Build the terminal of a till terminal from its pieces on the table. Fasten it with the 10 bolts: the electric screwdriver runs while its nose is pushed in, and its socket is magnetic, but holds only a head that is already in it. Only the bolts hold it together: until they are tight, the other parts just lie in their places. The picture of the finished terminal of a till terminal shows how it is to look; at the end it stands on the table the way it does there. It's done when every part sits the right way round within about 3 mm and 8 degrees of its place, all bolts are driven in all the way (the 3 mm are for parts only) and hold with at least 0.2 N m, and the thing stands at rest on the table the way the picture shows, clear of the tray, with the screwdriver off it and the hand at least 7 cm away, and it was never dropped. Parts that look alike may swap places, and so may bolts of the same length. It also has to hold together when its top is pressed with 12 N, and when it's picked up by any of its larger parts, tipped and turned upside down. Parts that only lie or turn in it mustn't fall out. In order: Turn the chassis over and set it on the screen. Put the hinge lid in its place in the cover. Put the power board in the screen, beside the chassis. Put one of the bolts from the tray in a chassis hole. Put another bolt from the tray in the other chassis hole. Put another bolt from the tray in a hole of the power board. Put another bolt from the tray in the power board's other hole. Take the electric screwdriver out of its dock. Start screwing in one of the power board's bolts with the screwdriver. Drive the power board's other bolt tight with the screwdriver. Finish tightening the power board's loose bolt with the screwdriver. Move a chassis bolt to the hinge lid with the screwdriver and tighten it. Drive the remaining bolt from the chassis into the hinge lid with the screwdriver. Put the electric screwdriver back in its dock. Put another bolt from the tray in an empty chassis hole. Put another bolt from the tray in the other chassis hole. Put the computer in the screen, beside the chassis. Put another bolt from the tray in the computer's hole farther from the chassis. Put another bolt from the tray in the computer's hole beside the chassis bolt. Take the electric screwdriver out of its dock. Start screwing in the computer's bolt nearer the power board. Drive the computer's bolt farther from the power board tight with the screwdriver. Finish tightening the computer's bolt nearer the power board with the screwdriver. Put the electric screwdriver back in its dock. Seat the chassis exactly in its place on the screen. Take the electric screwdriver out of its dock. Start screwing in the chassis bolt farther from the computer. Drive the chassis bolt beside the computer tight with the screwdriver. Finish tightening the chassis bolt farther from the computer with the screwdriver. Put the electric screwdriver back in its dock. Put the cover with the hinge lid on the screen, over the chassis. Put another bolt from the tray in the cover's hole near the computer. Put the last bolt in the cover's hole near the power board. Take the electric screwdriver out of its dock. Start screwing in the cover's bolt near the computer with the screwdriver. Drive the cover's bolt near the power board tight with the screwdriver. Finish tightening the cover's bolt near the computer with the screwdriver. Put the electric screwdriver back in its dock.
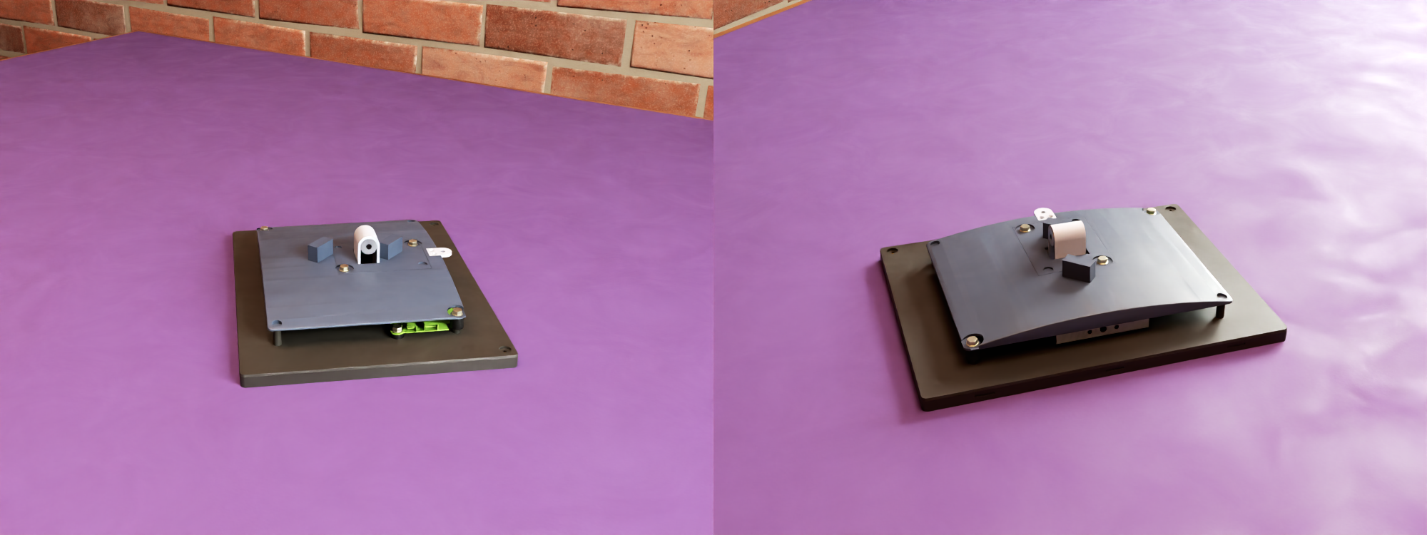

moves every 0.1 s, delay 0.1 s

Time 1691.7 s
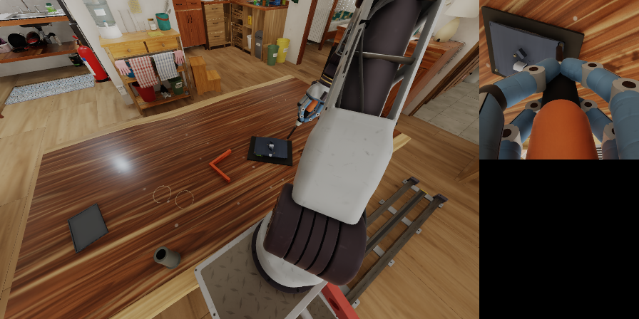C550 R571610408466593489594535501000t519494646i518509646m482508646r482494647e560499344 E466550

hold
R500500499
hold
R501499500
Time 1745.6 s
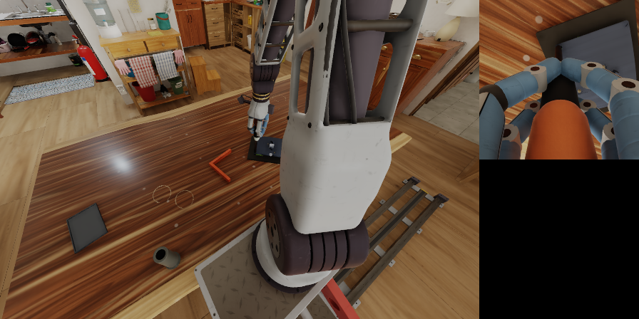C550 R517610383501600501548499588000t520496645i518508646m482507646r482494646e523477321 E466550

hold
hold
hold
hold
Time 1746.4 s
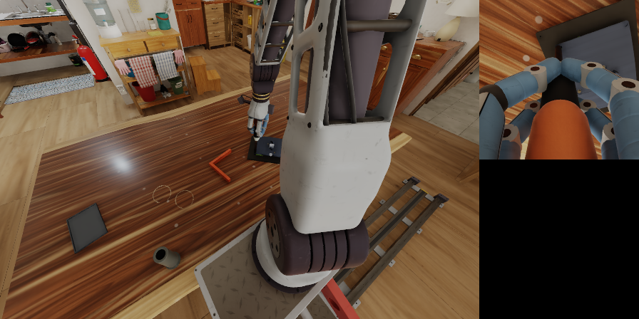C550 R517610383501600501548499588000t520496645i518508646m482507646r482494646e523477321 E466550

hold
R500503499
hold
hold
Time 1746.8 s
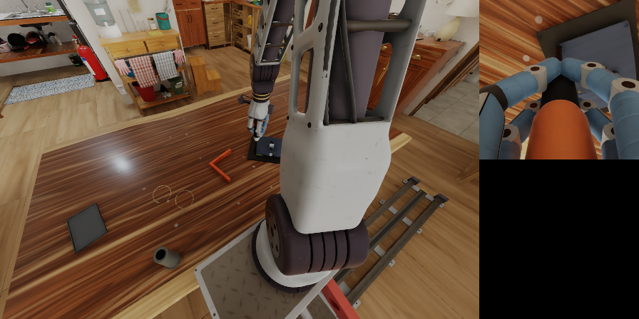C550 R517610383501600501548499588000t520496645i518508646m482507646r482494646e523477321 E466550

hold
hold
hold
hold
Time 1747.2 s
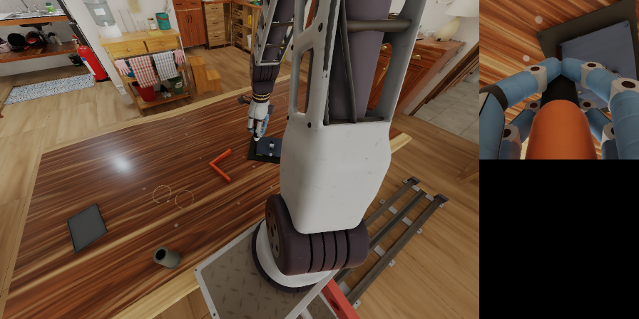C550 R517610383501600501548499588000t520496645i518508646m482507646r482494646e523477321 E466550

hold
hold
hold
hold
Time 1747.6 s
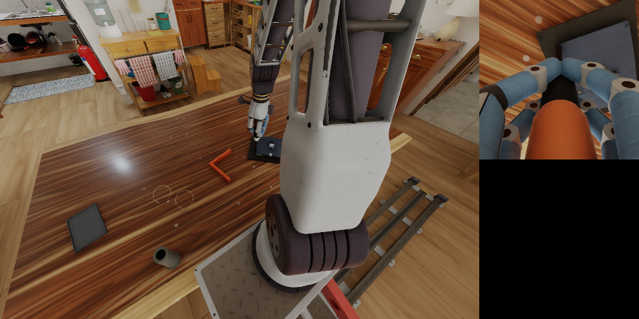C550 R517610383501600501548499588000t520496645i518508646m482507646r482494646e523477321 E466550

hold
hold
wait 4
R500505500
R500507500e499506502
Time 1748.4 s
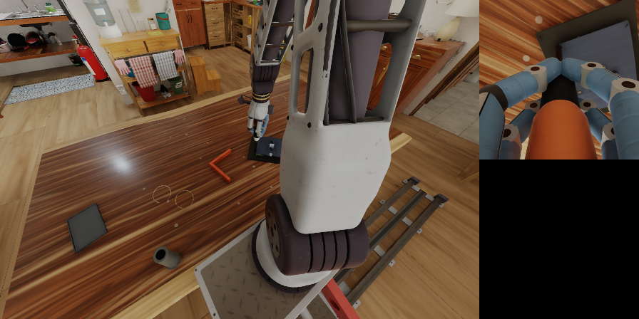C550 R517611383501600501548499588000t520496645i518508646m482507646r482494646e523477321 E466550

R500507500
R500506499
hold
hold
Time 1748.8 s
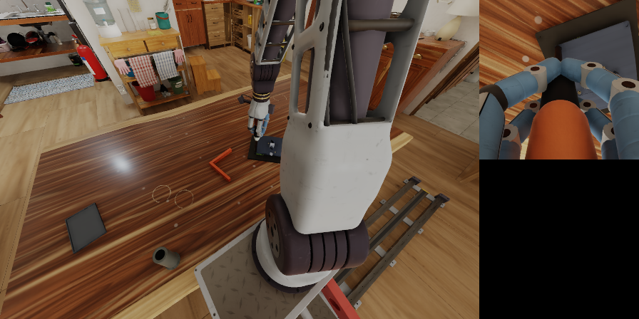C550 R517610383501600501548499588000t520496645i518508646m482507645r482494646e523476321 E466550

hold
hold
hold
hold
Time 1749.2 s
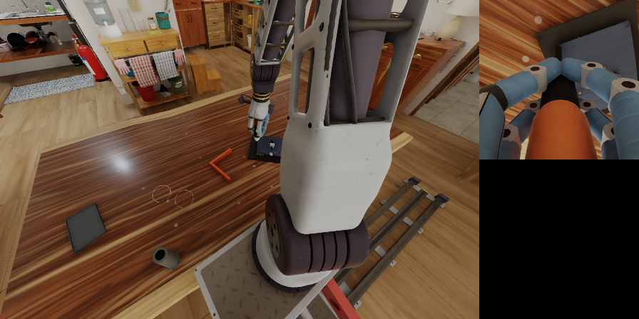C550 R517610383501600501548499588000t520496645i518508646m482507645r482494646e523476321 E466550

hold
hold
hold
hold
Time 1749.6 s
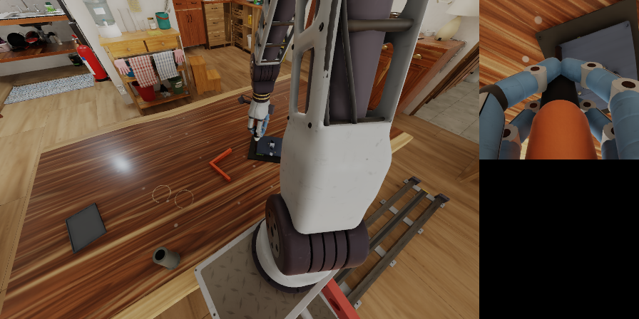C550 R517610383501600501548499588000t520496645i518508646m482507645r482494646e523476321 E466550

hold
hold
hold
Ri500483492r500518491
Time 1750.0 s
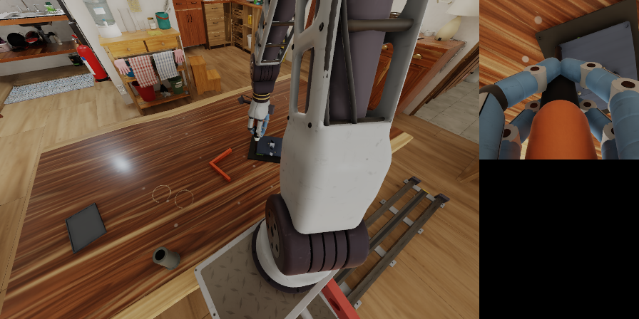C550 R517610383501600501547499588000t520496645i518508646m482507645r482494646e523476321 E466550

hold
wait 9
R500503499
R501500499
R501498499e501496502
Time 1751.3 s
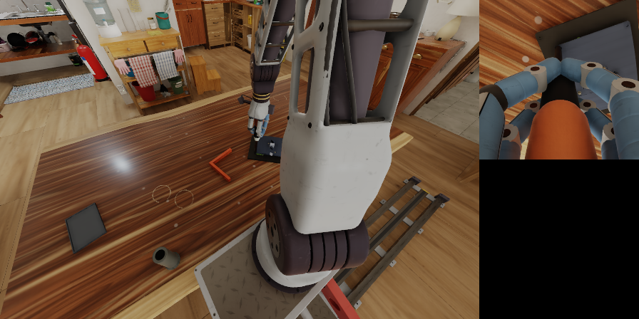C550 R517610383501600501548499588000t520496645i518508646m482507645r482494646e523476321 E466550

R500499499
hold
hold
hold
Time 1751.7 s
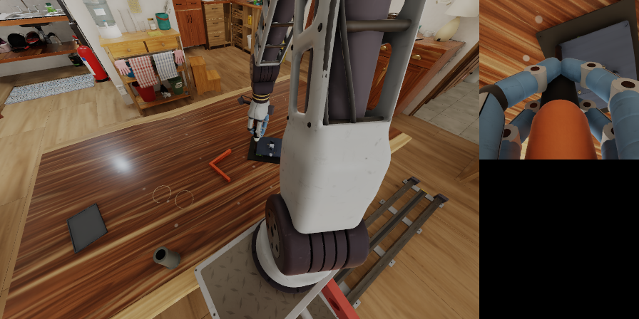C550 R517611383501600501548499588000t520496645i518508646m482507646r482494646e523477321 E466550

hold
hold
hold
hold
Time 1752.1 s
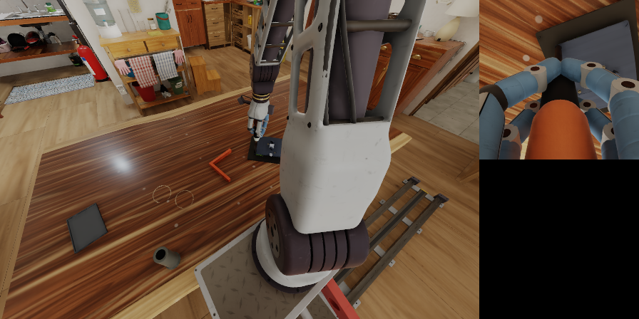C550 R517611383501600501548499588000t520496645i518508646m482507646r482494646e523477321 E466550

R499501500499500499500
R497502501499500497500
R493502502499500494500
R489503502498500491500
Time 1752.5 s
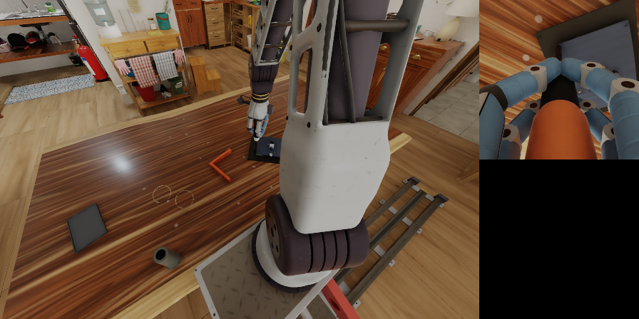C550 R516611383504600500548498588000t520496645i518508646m482507645r482494646e521477322 E466550

R485503502497500489500
R482504502496500487500
R481505503496500486500
R481505504496500486500
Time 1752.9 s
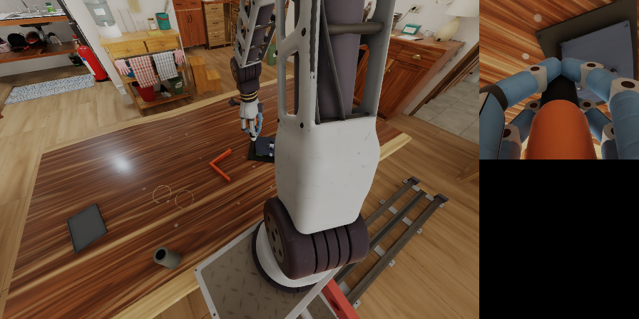C550 R511611385520598496547494588000t520496645i518508646m482507646r482494646e513481327 E466550

R483505504497500487500
R484507503497500488500
R487506502498500491500
R491505501498500494500
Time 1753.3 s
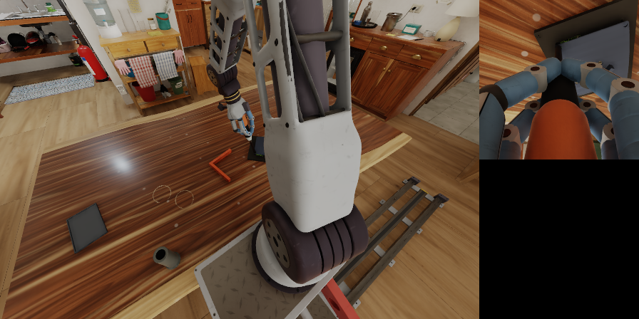C550 R504613386539592492545489589000t520496645i518508646m482507645r482494646e504486332 E466550

R495501500499500497500
R496498500
R497494500
R497492501
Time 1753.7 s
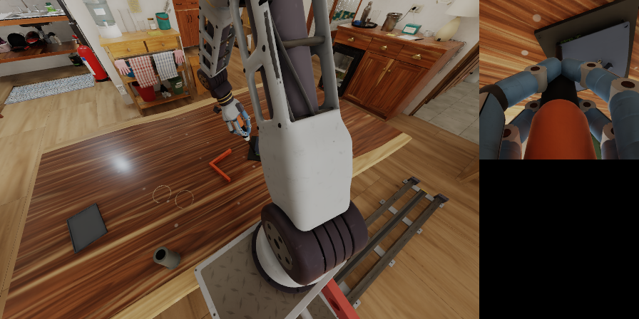C550 R502613386543590491544488589000t520496645i518508646m482507646r482494646e502487333 E466550

R498493501
hold
hold
R499499501
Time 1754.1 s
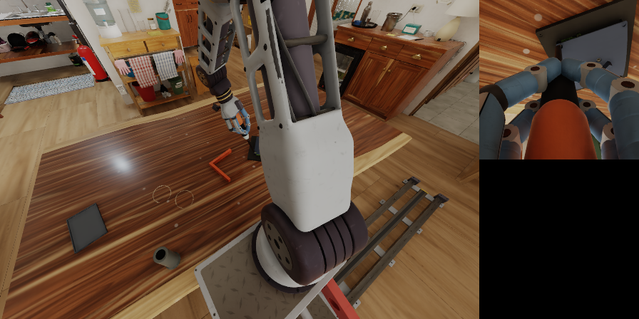C550 R502611386542590491545488589000t520496645i518508646m482507646r482494646e502487332 E466550

hold
hold
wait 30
R501497500
R502491500
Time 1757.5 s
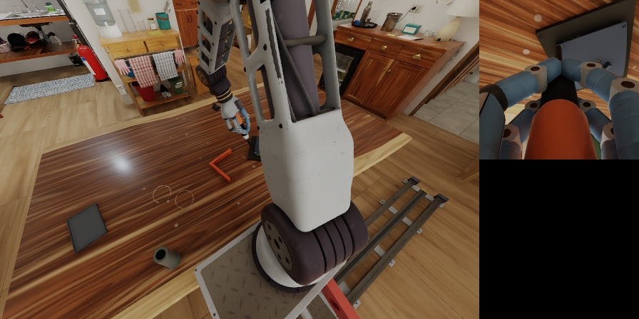C550 R502611387542590491545488589000t520496645i518508646m482507646r482494646e502487332 E466550

R507486502500501501500
R515484506501502501500
R523486509501506502500
R529488512503512503500
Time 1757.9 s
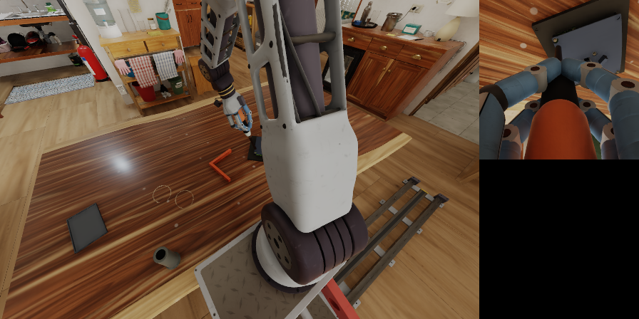C550 R506606388541591491547488588000t520496645i518508646m482507646r482494646e507484330 E466550

R534491514505519505500
R538493515507526507500
R541494514508532508500
R542494512509535509500
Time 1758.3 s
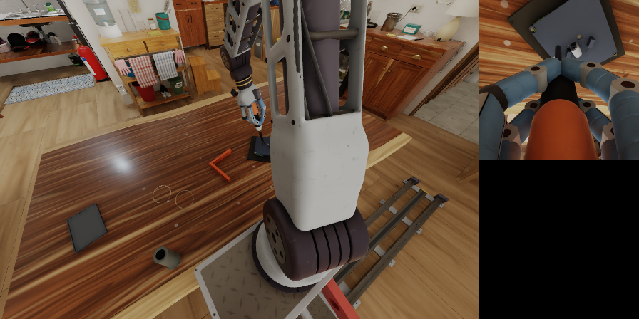C550 R518603393532594487568487572000t520496645i518508646m482507646r482494646e515483331 E466550

R542495509510537509500
R542495507511538508500
R541496504510536507500
R540498502509534506500
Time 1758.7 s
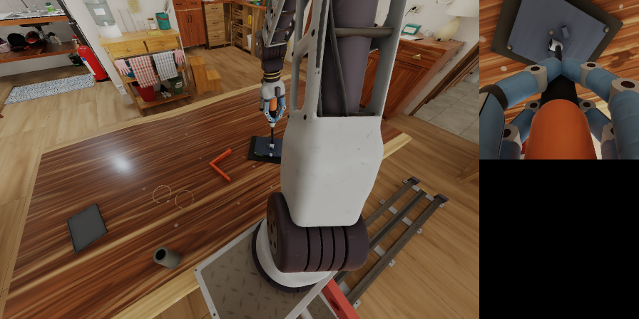C550 R535601397513599489596491526000t520496645i518508646m482507645r482494646e527481330 E466550

R537500502508529505500
R533501503507522503500
R528503505505514502500
R524507508502507501500
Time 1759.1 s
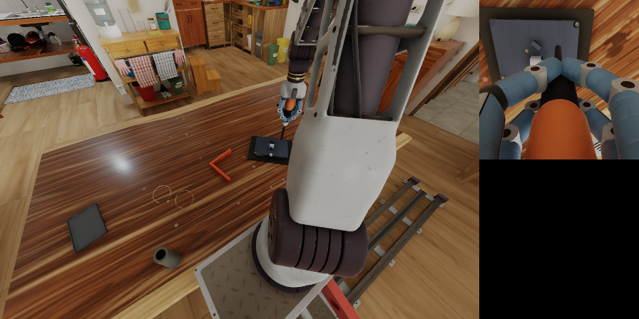C550 R552602399502600499598498481000t520496645i518508646m482507645r482494646e538480327 E466550

R519509508501503500500
R511509504
R504507500
hold
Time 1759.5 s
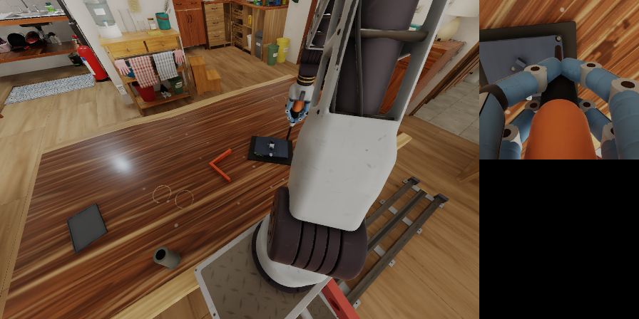C550 R558606401501600500597499476000t520496645i518508646m482507645r482494646e541483331 E466550

R500500500
hold
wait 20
R500499502
R501500504
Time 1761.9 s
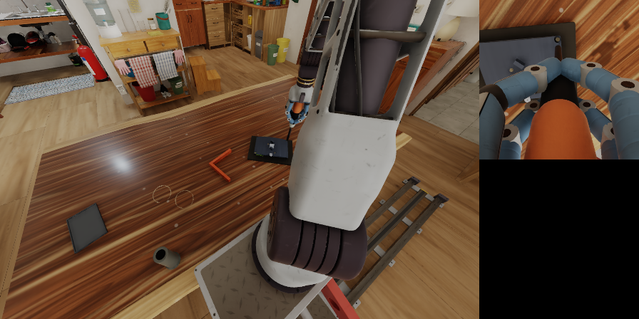C550 R559606401501600500597499476000t520496645i518508646m482507645r482494646e541483331 E466550

R502500506
R502500506
R501500504
hold
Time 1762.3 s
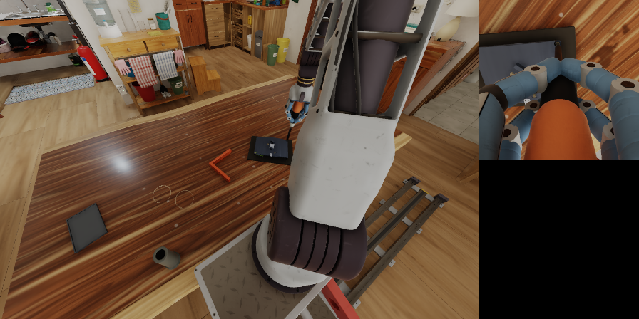C550 R559607403501600500597499476000t520496645i518508646m482507645r482494646e542484333 E466550

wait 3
R501499501
R500500501
R500502501
R500504500
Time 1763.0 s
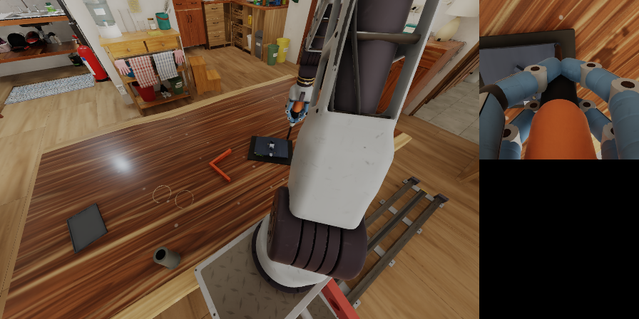C550 R559607404501600500597499476000t520496645i518508646m482507645r482494646e542484333 E466550

Re499505500
hold
hold
hold
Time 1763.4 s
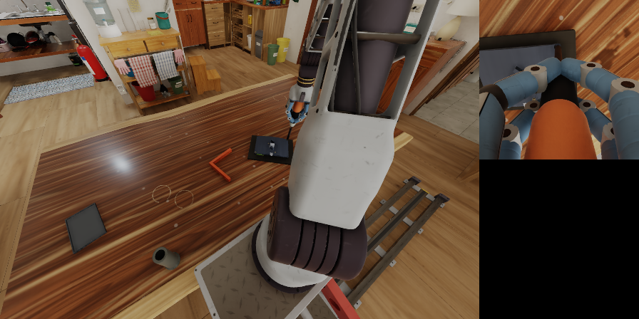C550 R560607403501600500597499476000t520496645i518508646m482507645r482494646e542484332 E466550

hold
hold
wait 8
R500502500
R499508501e499509502
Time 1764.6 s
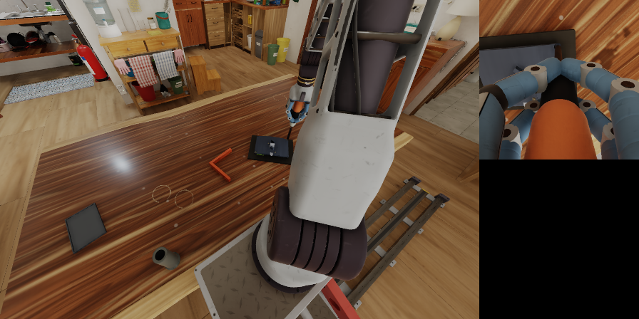C550 R560607403501600500597499476000t520496645i518508646m482507645r482494646e542484333 E466550

R499513501e498514502
R500512500
R501510498
hold
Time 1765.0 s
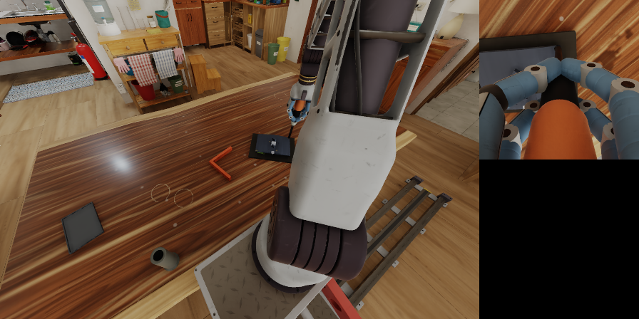C550 R560605403501600500597499476000t520496645i518508646m482507645r482494646e542483332 E466550

hold
R500509500500500500500
hold
hold
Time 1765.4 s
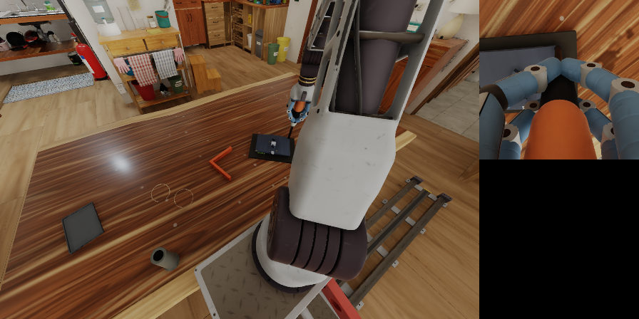C550 R560606403501600500597499477000t520496645i518508646m482506645r482494646e542484332 E466550

hold
hold
hold
hold
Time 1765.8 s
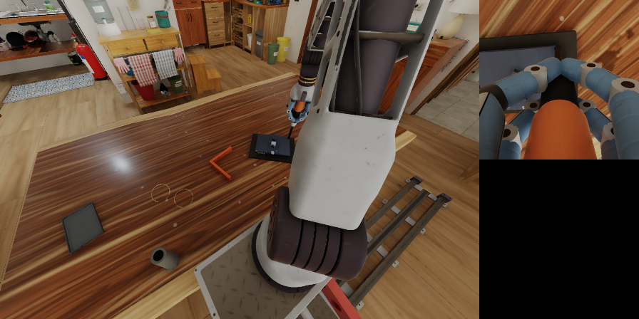C550 R560606403501600500597499477000t520496645i518508646m482506645r482494646e542484332 E466550

hold
R500506499
hold
hold
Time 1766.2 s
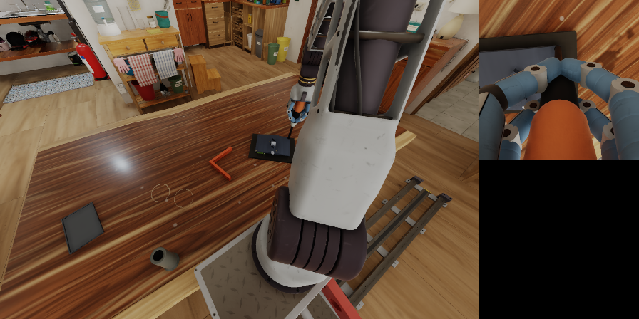C550 R560606402501600500597499477000t520496645i518508646m482506645r482494646e542484332 E466550

hold
hold
hold
hold
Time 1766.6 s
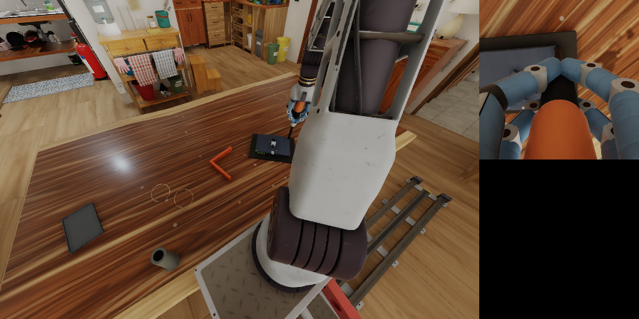C550 R560606402501600500597499477000t520496645i518508646m482506645r482494646e542484332 E466550

hold
hold
hold
hold
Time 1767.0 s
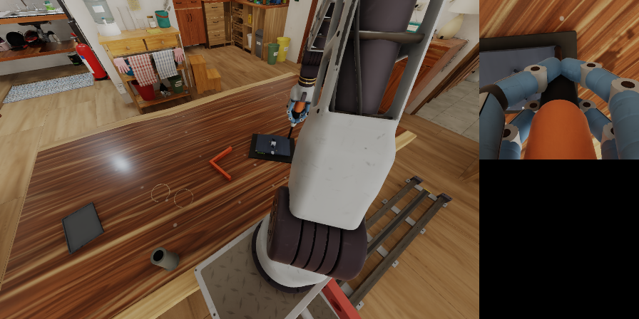C550 R560606402501600500597499477000t520496645i518508646m482506645r482494646e542484332 E466550

hold
hold
hold
hold
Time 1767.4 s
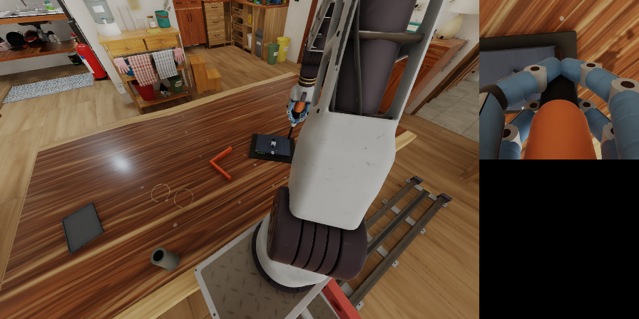C550 R560606402501600500597499477000t520496645i518507646m482506645r482494646e542484332 E466550

hold
hold
hold
hold
hold
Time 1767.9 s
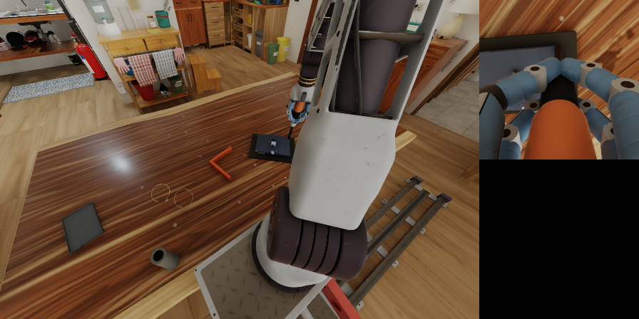C550 R560606402501600500597499477000t520496645i518507646m482506645r482494646e542484332 E466550

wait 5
R500502499
R500499499
R500497499
hold
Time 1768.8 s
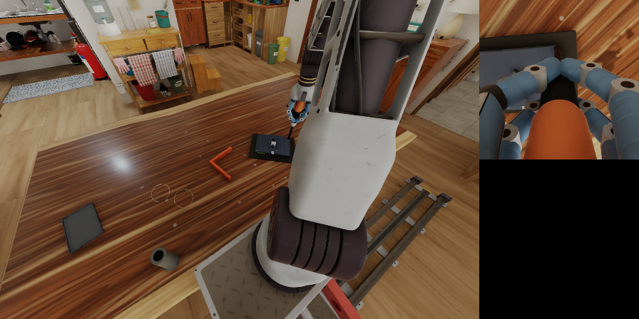C550 R560605402501600500597499477000t520496645i518507646m482506645r482494646e542483331 E466550

R500501500
hold
hold
hold
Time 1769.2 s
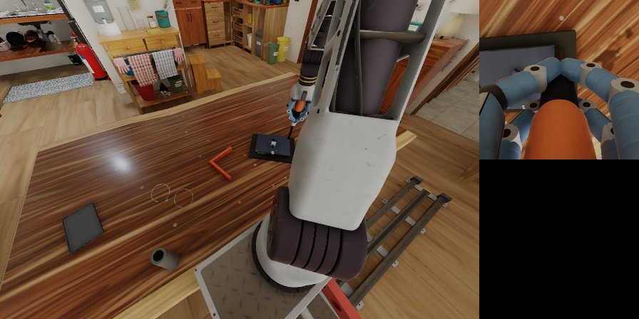C550 R560605402501600500597499477000t520496645i518507646m482506645r482494647e542483331 E466550

hold
hold
hold
R501501499500500501500
R502501497501500502500
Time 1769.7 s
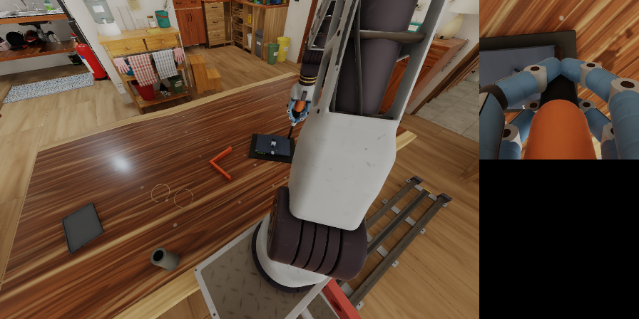C550 R560605402501600500597499477000t520496645i518507646m482506645r482494647e542483331 E466550

R505501495503500504500
R507501494505500505500
R510502492506500506500
R511502490507500507500
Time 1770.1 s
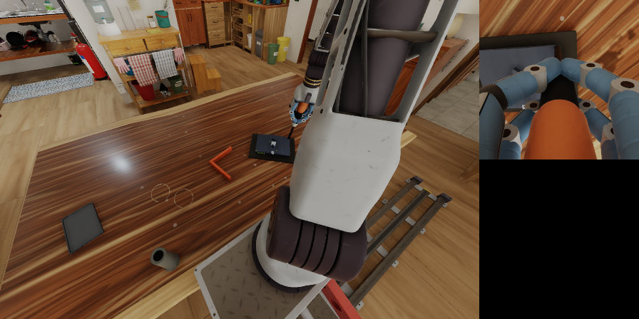C550 R562605400495600506597506477000t520496645i518507646m482506645r482494647e544482329 E466550

R512504489508500509500
R512504489508500509500
R512505489508500509500
R511505489508500509500
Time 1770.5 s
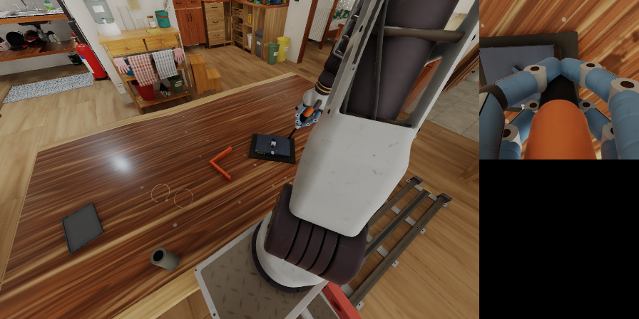C550 R566606397483597517595521479000t520496645i518507646m482506645r482494647e549480324 E466550

R510506490507500508500
R509506492506500507500
R507505494504500505500
R504504496502500503500
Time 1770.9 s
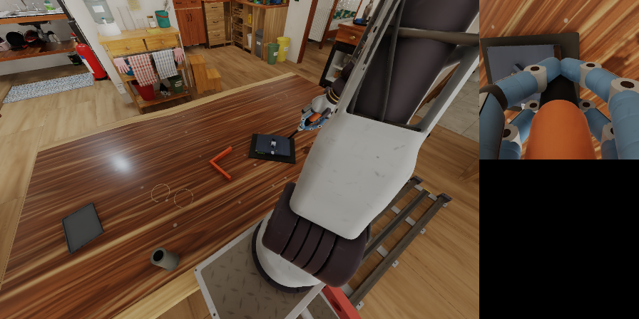C550 R570608393472592527592534481000t520496645i518507646m482506645r482494647e555481321 E466550

R502501497501500501500
R502497497
R502494497
R502492497r500519490
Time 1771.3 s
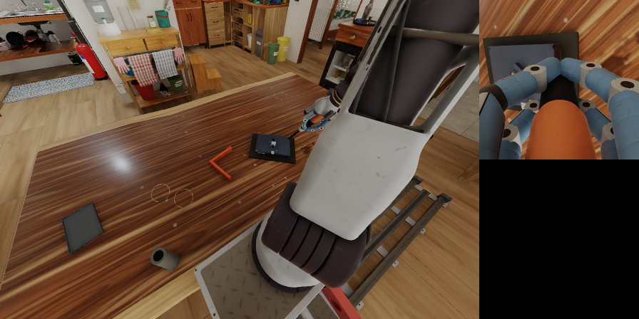C550 R571607392470591529591536482000t520496645i518507646m482506645r482494647e556480320 E466550

R502493499
hold
R501499500
hold
hold
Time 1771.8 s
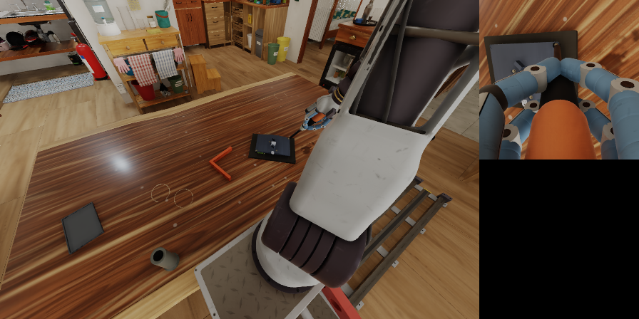C550 R572606391470591529592536482000t520496645i518507646m482506645r482494647e556480319 E466550

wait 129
R500494500
R500486500e502488498
R501478499e504480498
R501475499e506476499
